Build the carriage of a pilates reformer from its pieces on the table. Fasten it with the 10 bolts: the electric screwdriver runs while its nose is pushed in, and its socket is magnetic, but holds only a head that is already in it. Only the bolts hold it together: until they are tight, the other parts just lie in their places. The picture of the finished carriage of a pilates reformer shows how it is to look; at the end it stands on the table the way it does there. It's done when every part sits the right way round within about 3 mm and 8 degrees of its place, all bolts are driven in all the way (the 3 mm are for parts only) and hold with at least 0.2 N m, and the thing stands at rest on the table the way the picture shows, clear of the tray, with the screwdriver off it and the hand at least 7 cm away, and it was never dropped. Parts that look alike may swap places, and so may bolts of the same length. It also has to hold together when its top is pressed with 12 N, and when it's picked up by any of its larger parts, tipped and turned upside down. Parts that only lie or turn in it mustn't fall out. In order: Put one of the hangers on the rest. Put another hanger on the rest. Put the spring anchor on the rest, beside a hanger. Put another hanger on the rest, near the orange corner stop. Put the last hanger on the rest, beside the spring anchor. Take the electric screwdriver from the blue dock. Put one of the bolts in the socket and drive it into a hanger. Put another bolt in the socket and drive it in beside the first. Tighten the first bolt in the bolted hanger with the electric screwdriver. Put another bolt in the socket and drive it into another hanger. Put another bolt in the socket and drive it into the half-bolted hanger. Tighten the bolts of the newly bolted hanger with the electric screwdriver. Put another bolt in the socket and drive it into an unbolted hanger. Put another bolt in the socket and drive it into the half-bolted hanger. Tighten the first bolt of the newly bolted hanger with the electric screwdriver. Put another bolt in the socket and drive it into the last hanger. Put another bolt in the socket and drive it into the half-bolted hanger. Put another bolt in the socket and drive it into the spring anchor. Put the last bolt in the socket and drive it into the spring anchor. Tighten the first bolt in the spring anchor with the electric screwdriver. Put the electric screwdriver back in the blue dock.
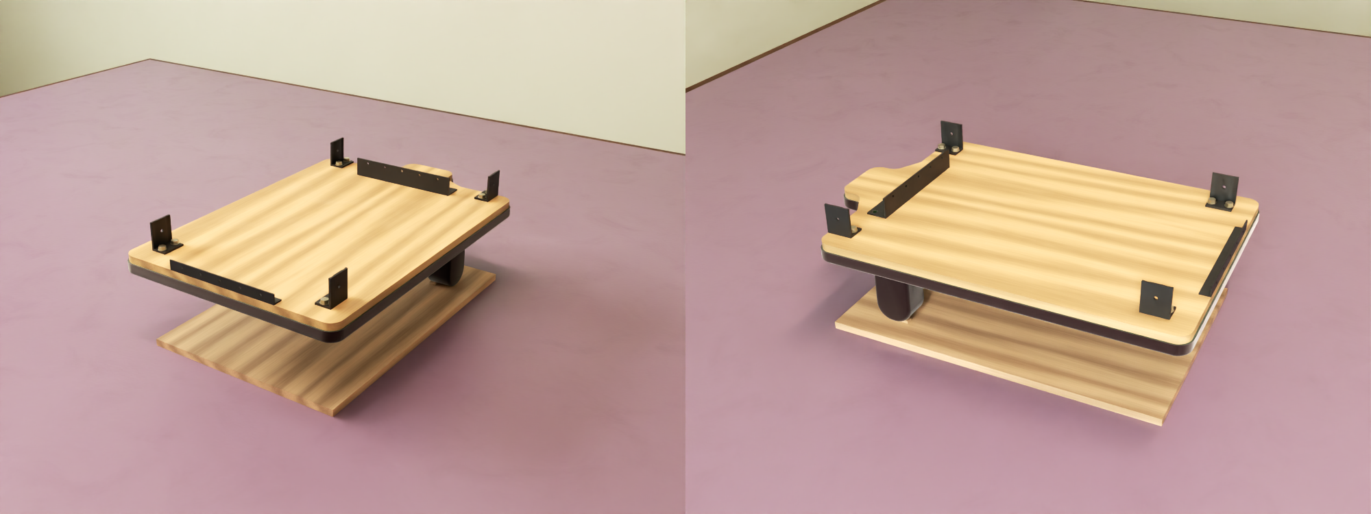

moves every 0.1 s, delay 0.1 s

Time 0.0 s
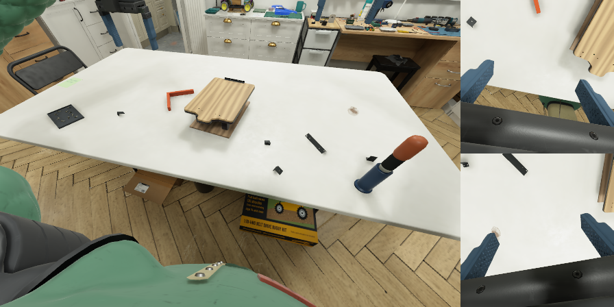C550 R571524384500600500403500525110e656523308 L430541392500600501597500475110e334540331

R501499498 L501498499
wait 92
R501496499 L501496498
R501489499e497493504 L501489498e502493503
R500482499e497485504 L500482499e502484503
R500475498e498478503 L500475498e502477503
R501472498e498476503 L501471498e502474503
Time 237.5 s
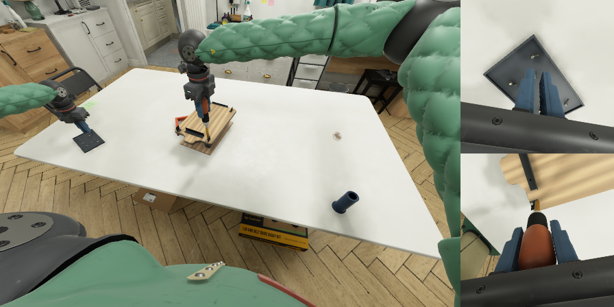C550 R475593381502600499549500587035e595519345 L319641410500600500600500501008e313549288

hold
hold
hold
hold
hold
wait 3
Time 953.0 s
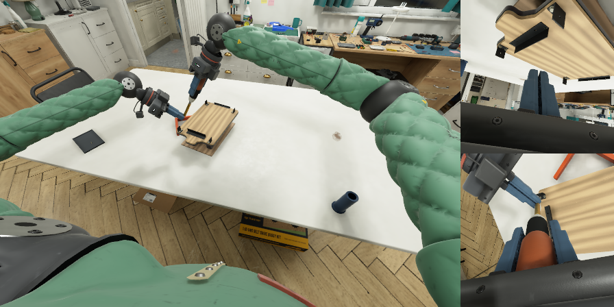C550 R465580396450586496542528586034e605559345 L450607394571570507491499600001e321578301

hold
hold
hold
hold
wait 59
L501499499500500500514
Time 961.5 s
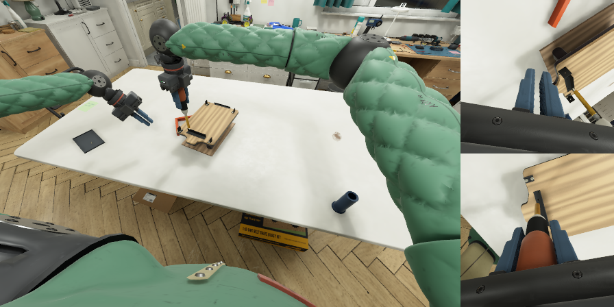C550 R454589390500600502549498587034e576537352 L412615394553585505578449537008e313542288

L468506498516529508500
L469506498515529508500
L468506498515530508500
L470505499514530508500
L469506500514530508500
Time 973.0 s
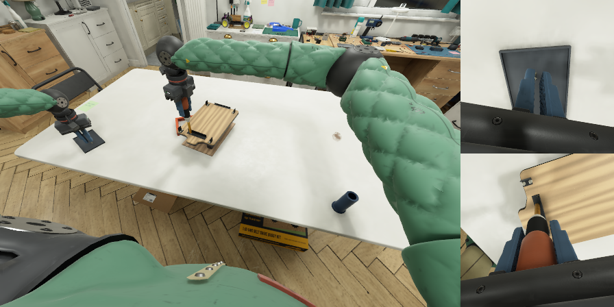C550 R455599391500600502549498587034e577542352 L329642393500600499416499446008e313527282

hold
R500503499
R501503499
hold
hold
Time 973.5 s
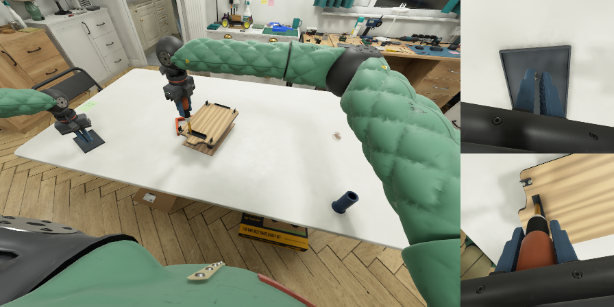C550 R455599391500600502549498587034e576542352 L329642393500600499416499446008e313527282

R501505498
hold
R501504499
hold
hold
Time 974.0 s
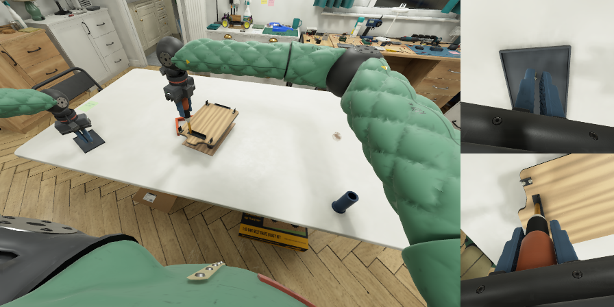C550 R455599391500600502549498587034e577542352 L329642394500600499416499446008e313527282

hold
hold
hold
hold
hold
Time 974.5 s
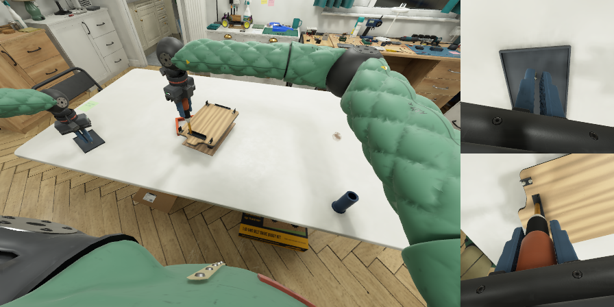C550 R455600391500600502549498587034e577542352 L329642393500600499416499446008e313527282

hold
hold
R500502498
hold
hold
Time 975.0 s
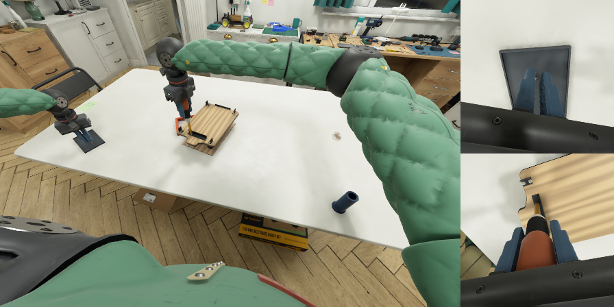C550 R455600391500600502549498587034e577542352 L329642393500600499416499446008e313527282

R501502499
hold
R500502498
R500501498
R500499498
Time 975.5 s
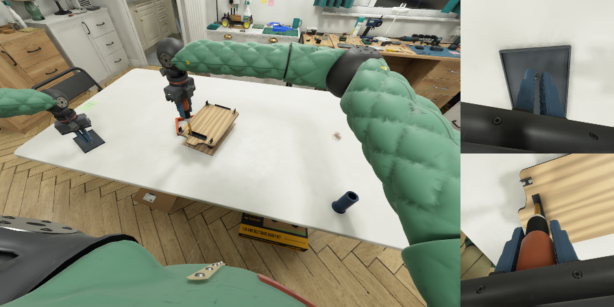C550 R455600391500600502549498587034e577542352 L329642393500600499416499446008e313527282

R500497499
R500495499
R501495498
R501495498
hold
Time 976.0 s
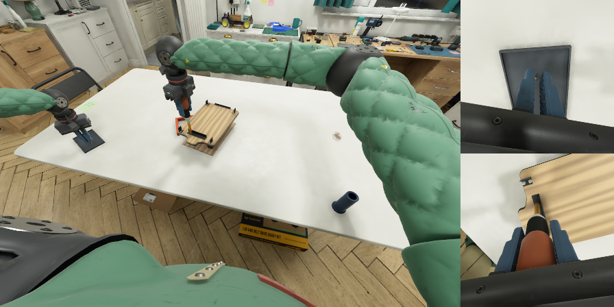C550 R455599391500600502549498587034e577542352 L329642393500600499416499446008e313527282

hold
hold
hold
hold
hold
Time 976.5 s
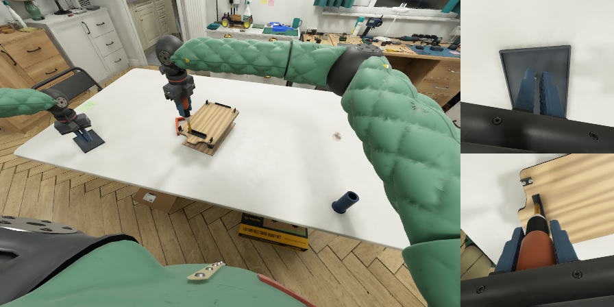C550 R455598391500600503549498587034e577541352 L329642393500600499416499446008e313527282

hold
hold
hold
hold
hold
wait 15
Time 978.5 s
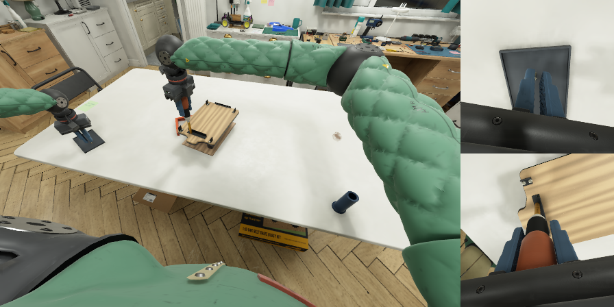C550 R455598391500600503549498587034e577541352 L329642393500600499416499446008e313527282

L500499499500501500500
R501497499 L501504499500502500500
R502496499 L501509499500502501500
R502496499500499500500 L501509499
R501495499500498500500 L501506498
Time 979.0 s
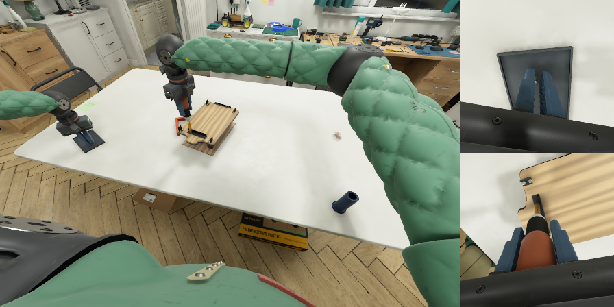C550 R455598391500600502549498587034e577541352 L329644393499600499415499448008e313528282

R501494498500499500500 L501503498
R501494498500501500500 L501503499
R501494499
R501495499500499500500 L500499499
R501496499
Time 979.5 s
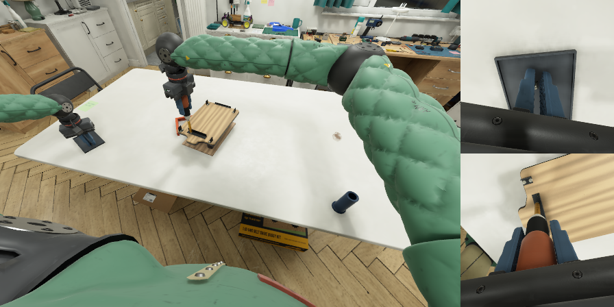C550 R455597391500600502548498588034e577541352 L330648393499600499415499448008e313531283

hold
L500498499501500500491
hold
hold
hold
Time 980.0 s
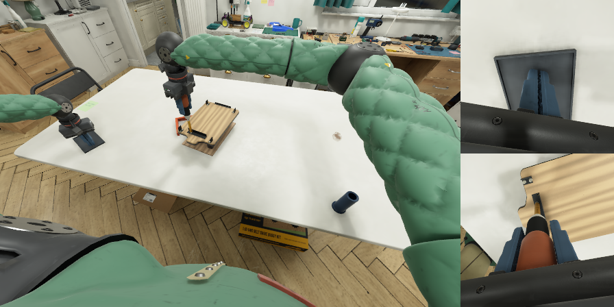C550 R455596391500600502547498588034e577541352 L329648393499600500415499448002e313530283

hold
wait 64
L501495499
L502491499500500500500
L505486499500497499500
L509483499500492498500
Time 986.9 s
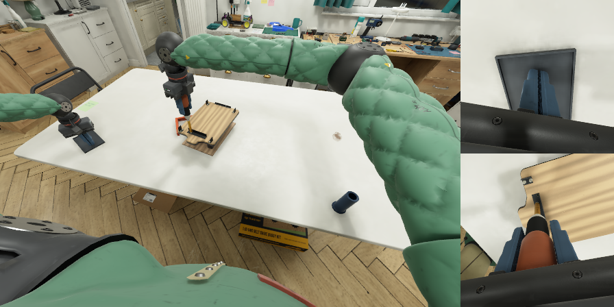C550 R455596391500600502547498588034e577541352 L330646393499600500415499448002e313529283

L516482498499485497500
L522483498499479496500
L527486498499473495500
L530488499499470494500
L532489499498469494500
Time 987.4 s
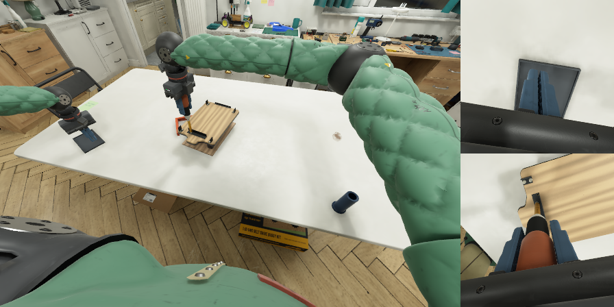C550 R455596391500600502547498588034e577541352 L338639393505600499435503424002e313526281

L532489499497468494500
L532490499496468493500
L532490500496469493500
L532491500495469493500
L533490500494468493500
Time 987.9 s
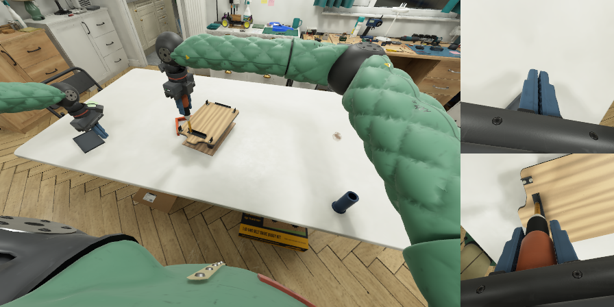C550 R455596391500600502547498588034e577541352 L353635393516599500483503402002e313527282

L533490500494470494500
L534488500493469494500
L532488499493470493500
L532489499492470493500
L533489500491469493500
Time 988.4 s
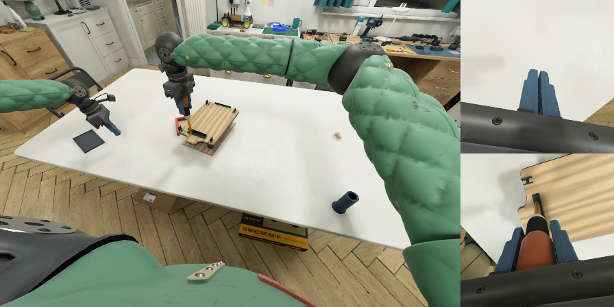C550 R455596391500600502547498588034e577541352 L372630393528596502544489411002e313530283

L532490500490470493500
L531490499490471493500
L531488498489471493500
L531488498488471493500
L532489500488470492500
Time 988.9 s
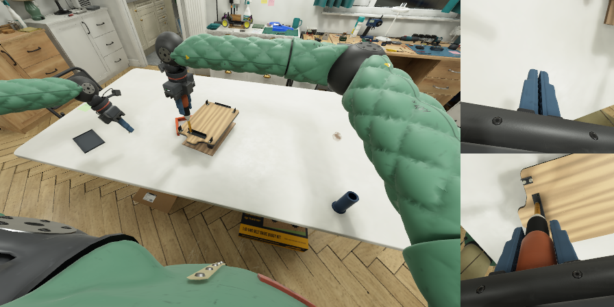C550 R455596391500600502547498588034e577541352 L388626394537593503579470446002e313534285

L532490500487471492500
L533489499486471492500
L533489499486472493500
L532489499486473493500
L531489499485473492500
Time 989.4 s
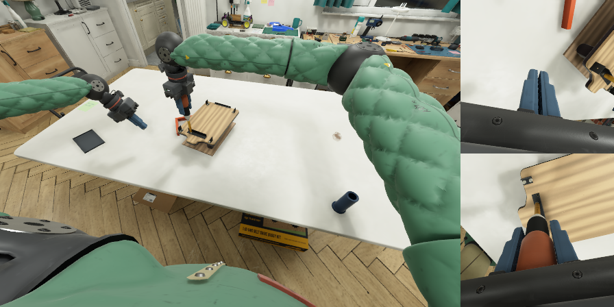C550 R455596391500600502547498588034e577541352 L405621394547588504588452503002e313543288

L531489499484473492500
L530490499484475493500
R500497499 L529490500484477493500
R500494499 L529490500484477493500
R501490499 L528490500485478493500e507535511
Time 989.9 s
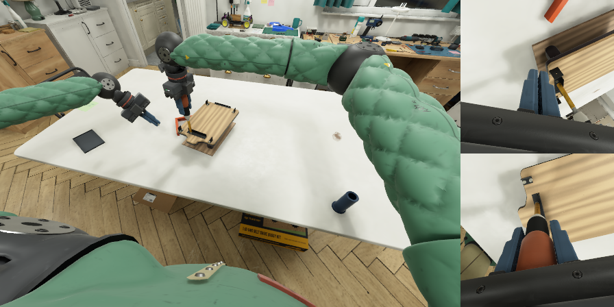C550 R455596391500600502547498588034e577540352 L421616394556582505566451557002e314555292

R503482498500500502500 L527491499485479493500
R506474498500500504500 L526492499485480494500
R513467501499501508500 L524491500486482495500
R519464504498501513500 L521492500488484495500
R525463506497500519500 L519493499488486495500
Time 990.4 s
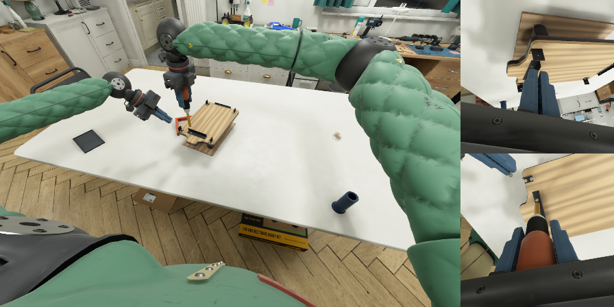C550 R458587391494600502548502588034e582538351 L437612394564576506529468590002e317568297

R529465506496500523500 L519493498488487495500
R528471506496501522500 L518493498489488495500
R523479506497501519500 L517493499489488495500
R513490504498500514500 L514494499490488496500
R504500502499500510500 L512495499491490497500
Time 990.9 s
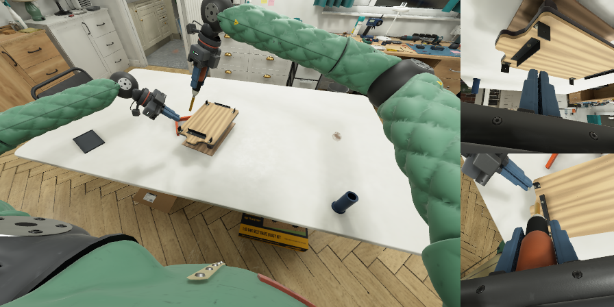C550 R470571395459591497544523587034e605549345 L445609394569572506504487599002e319574300

R496508499499500505500 L509496499493493497500
R493512498 L506497499495495498500
R494511498500500501500 L503497499
R496507498 L502497499500499500500
R499502498
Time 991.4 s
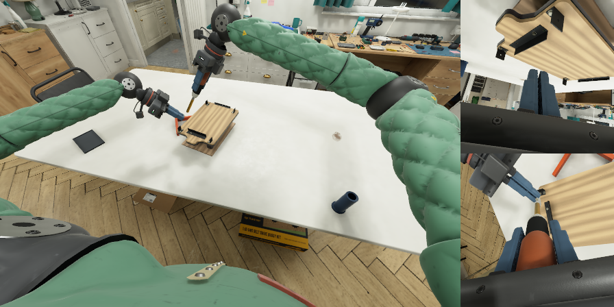C550 R469576396450587495542529586034e607557344 L450608394571570507491499600002e321577302

hold
R501498498
hold
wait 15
R498499500
R495501501
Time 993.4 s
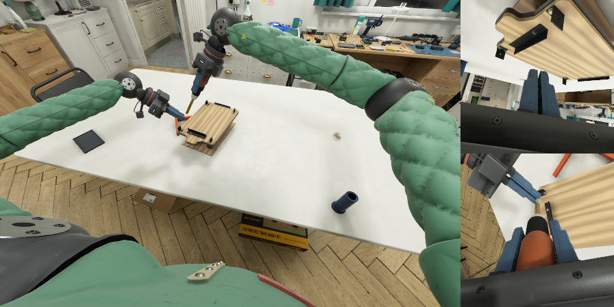C550 R468577395450586495542529586034e607557344 L450608395571570507491499600002e321577302

R494502501
R496502500
R499501499
R500501498
R500500498
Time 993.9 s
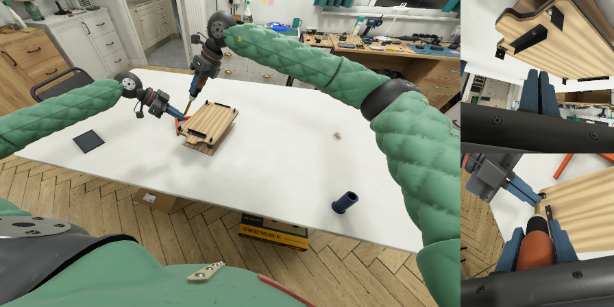C550 R466579396450586495542529586034e605558345 L450608394571570507491499600002e321577302

R499499498
R499499498
R500499497
hold
R502500499
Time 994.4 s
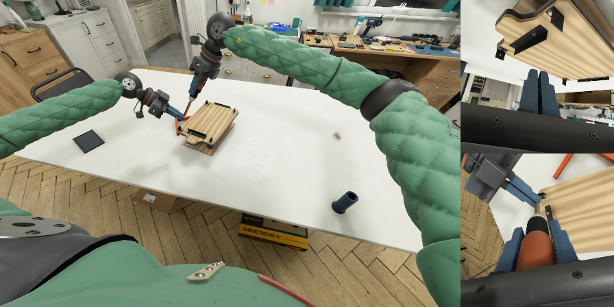C550 R466580396450587495542529586034e605558345 L450608394571570507491499600002e321577302

R501500500
R500499501
hold
R499499498
R498502497 L501497498
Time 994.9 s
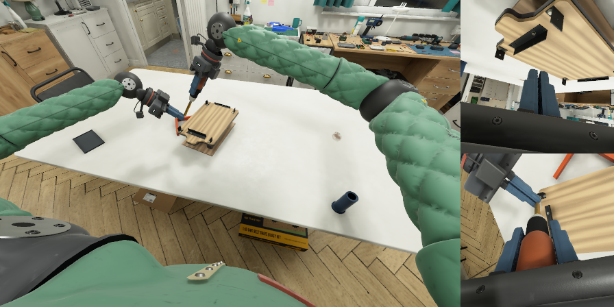C550 R466580397450586494541530586034e604559345 L450608395571570507491499600002e321577302

R497505497
R497505498
hold
hold
hold
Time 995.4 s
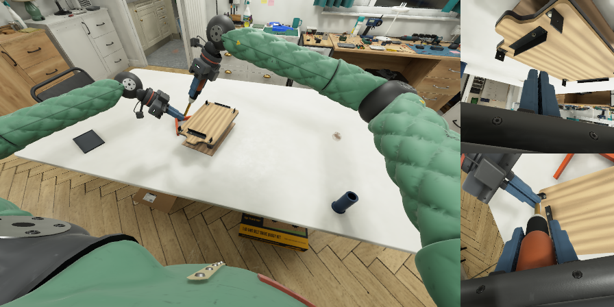C550 R465581396450586495542529586034e604559345 L450608394571570507491499600002e321577302

R499499498
R501497499
R501496499
hold
hold
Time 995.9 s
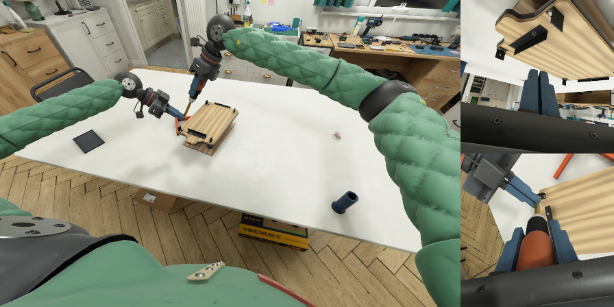C550 R465581396450586495542529586034e604559345 L450608394571570507491499600001e321577302

hold
hold
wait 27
L501498499500500500514
L501498499500500500508
hold
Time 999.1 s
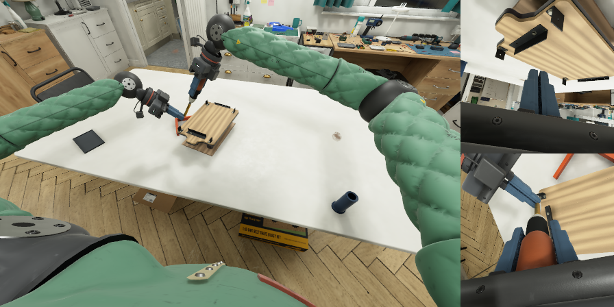C550 R465581396450587495542529586034e604559345 L450608395571570507491499600001e321577302

L501498498
hold
R501496499 L498497498
R503493499501500500500 L494496497
R505491496501500497500 L485496495500500502500
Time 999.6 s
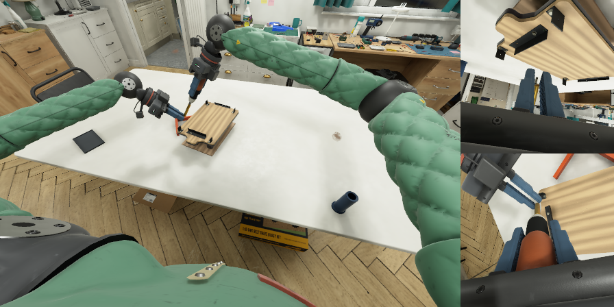C550 R465581396450587495542529586034e604559345 L450608394571570507491499600008e320576301

R506491493501500493500 L476496493500500505500
R504495488502500487500 L465497490499500508500
R503500484503500481500 L458499487499500510500
R500505480503500477500 L451500486499500513500
R499507479504500476500 L449502486498500514500
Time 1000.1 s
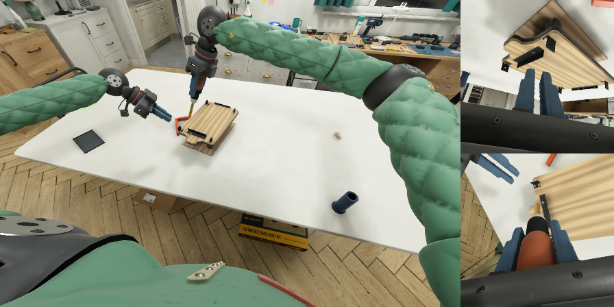C550 R467579392467594498546518587034e601548346 L434607391563577507491499600008e314558293

R499510482503500479500 L448502486498500515500
R500511487502500485500 L449502485499500515500
R501512491501500491500 L449501484499500516500e500461483
R501511495501500496500 L450500484498500515500
R501509498 L449500484498500515500
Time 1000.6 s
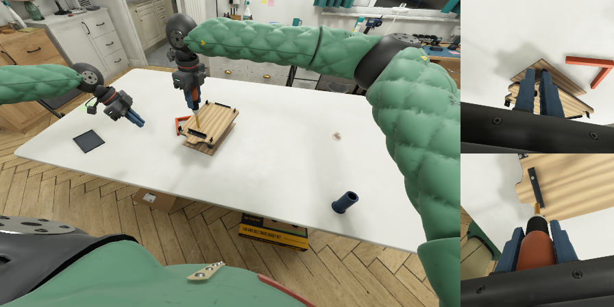C550 R467586385499600502549499587034e590536349 L407609384540591505491499600008e313527282

R501506498 L448501484498501515500
R501502498 L450502485499501514500
L453502485499500514500
L457501486499500513500
L463499488498500511500
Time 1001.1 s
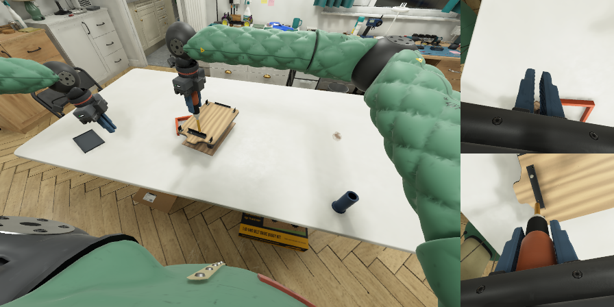C550 R467589384500600502549498587034e589537350 L382610377518598502491499600008e316505272

L469499490499500509500
L476499492499500508500
L483499494499500506500
L489498496500500504500
L495498497
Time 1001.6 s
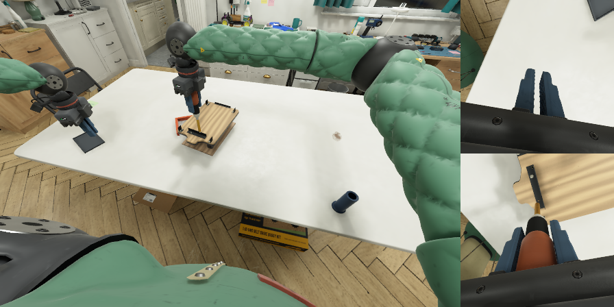C550 R467589384500600502549498587034e589537350 L365611373501600500491500600008e319496269

hold
hold
L500498499
hold
hold
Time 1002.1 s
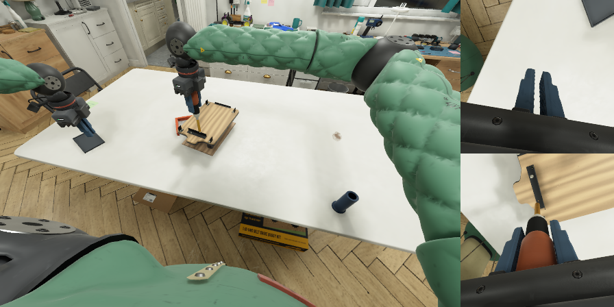C550 R467589384500600502549498587034e589537350 L363611372499600500491500600008e319495268

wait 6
R500498499
R501501500
R502506501
R503509501
R503509500
R502508499
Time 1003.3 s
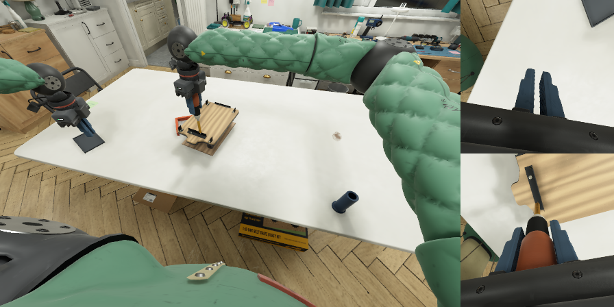C550 R467592385500600502549498587034e589539350 L363611372499600500491500600008e319495268

R501505498
R501502498
R501500499
R501499499
R501499498
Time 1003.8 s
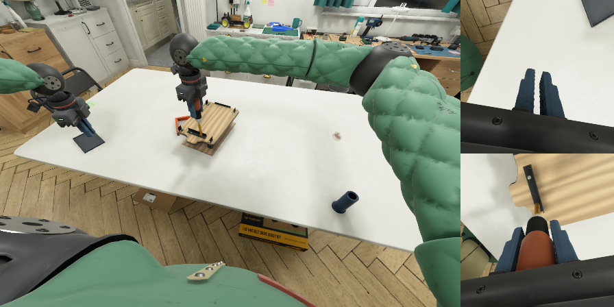C550 R467596385500600502549498587034e590541350 L363611372499600500491500600008e319495268

R501498498500500499500
R502498499
R502497500
R502498500
R500498500
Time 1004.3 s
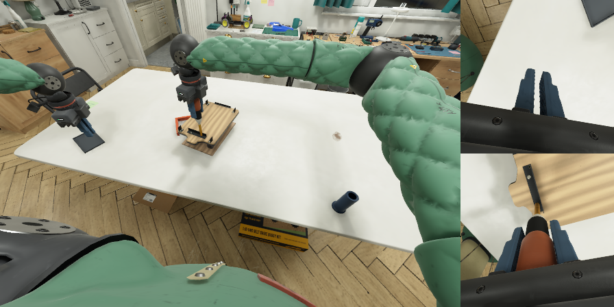C550 R468596385500600502549498587034e590541350 L363611372499600500491500600008e319495268

R499498499
hold
R501498497
hold
hold
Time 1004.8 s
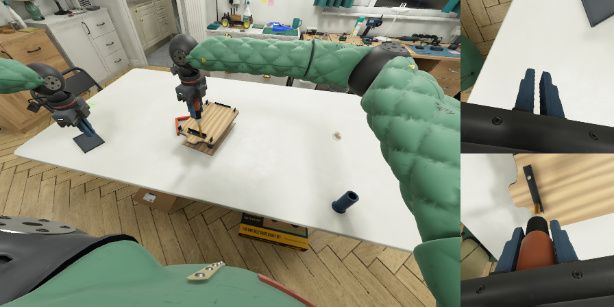C550 R467596385501600502549498587034e589541350 L363611372499600500491500600008e319495268

R501498499
hold
hold
hold
hold
hold
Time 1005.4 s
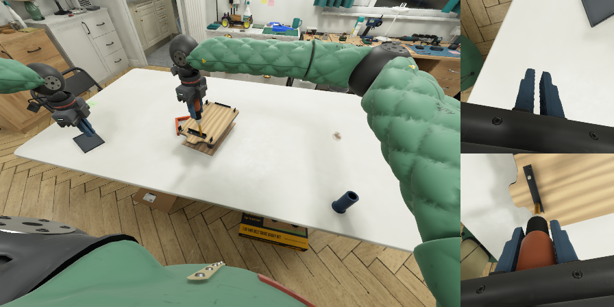C550 R467597385501600502549498587034e589541350 L363611372499600500491500600008e319495268

hold
hold
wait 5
R501499498
R501500498
hold
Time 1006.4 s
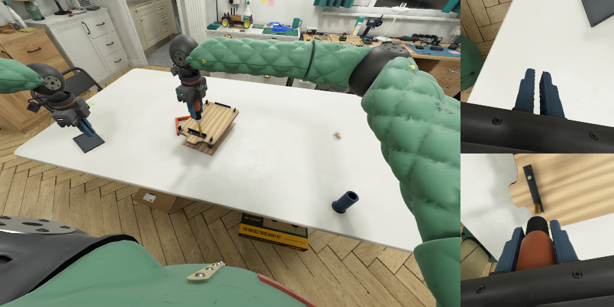C550 R467597385501600502549498587034e589541350 L363611372499600500491500600008e319495268

R502499499
R501498500
R500498500
hold
R500498498
